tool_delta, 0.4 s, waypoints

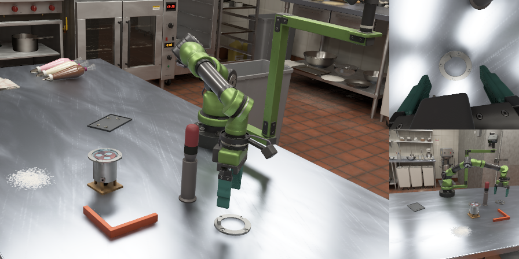R 118 570 1068, 0 100 0, 33 1 94, 94. Camera 657, 2 36 93, 100 -6 0

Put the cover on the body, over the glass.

R484501572500500494500
